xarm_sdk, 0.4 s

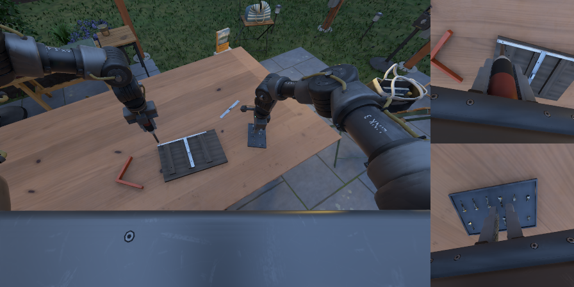R 613 -212 39, 0 0 -100, 100 -6 0, 13. L 528 278 177, -1 0 -100, 34 -94 0, 32. Base. Head 0 60. Camera 117 0 751, 50 0 -87, 0 -100 0
right.set_servo_cartesian([612.7, -211.9, 38.6, -179.9, -0.1, 86.3])
right.set_gripper_position(100)
left.set_servo_cartesian([528.1, 277.8, 176.9, -179.9, 0.3, 20.0])
left.set_gripper_position(246)
base.move(0.0, 0.0, 0.0)
head.move(-0.1, 60.0)

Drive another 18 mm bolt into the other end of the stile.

right.set_servo_cartesian([612.2, -211.9, 26.5, -179.8, -0.1, 85.3])
right.set_gripper_position(47)
left.set_servo_cartesian([530.3, 277.2, 170.0, -179.9, 0.2, 20.0])
left.set_gripper_position(80)
base.move(-0.1, 0.0, 0.0)
head.move(0.0, 60.0)
